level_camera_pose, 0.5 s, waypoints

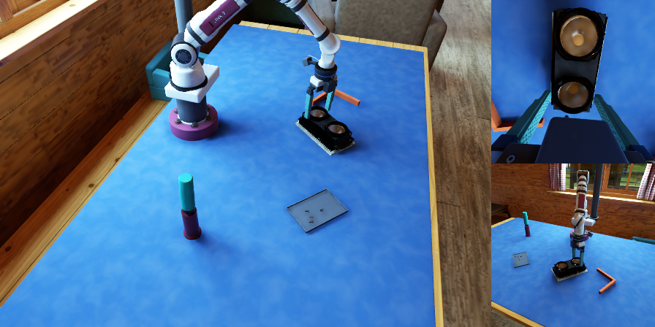R 251 746 1007, 0 100 1, -85 0 -52, 79. Camera 814, 0 71 71, 100 0 0
R563686502500600501415500448079

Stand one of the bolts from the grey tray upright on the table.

R563681500500600501416500445079
